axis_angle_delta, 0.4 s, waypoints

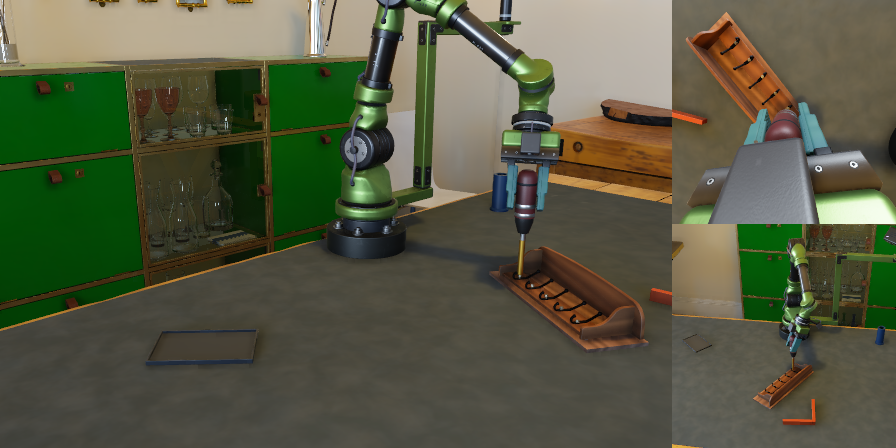R 352 33 158, 19 -32 -93, -86 -52 0, 38. Camera 920 -933 443, -71 65 -29, 68 74 0

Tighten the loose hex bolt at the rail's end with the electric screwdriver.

position: 0.0 0.0 0.3; gripper: 0.0
